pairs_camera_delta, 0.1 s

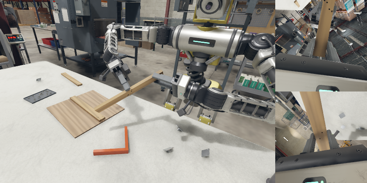R -36 -6 565, 43 77 -47, 25 40 88, 34. L 74 -49 553, -85 -35 39, -25 -40 -88, 34. Base. Camera 481, 4 -87 -48

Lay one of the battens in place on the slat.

R: position x=+0 y=+0 z=+0 rotation rx=+0.1 ry=-0.1 rz=+0.0 grip=-10 | L: position x=+0 y=+0 z=+0 grip=+22 | base forward=+0 left=+0 turn_left=+0.0
